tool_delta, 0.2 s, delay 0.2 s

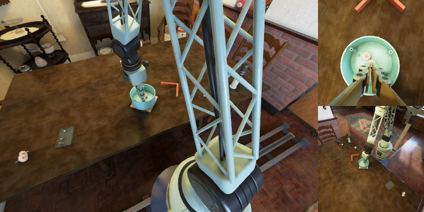R -111 584 544, 5 99 14, 52 9 -85, 3. Base. Camera 669, 0 79 61, 100 0 0

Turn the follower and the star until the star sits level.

R503496500496496534497 B500500500
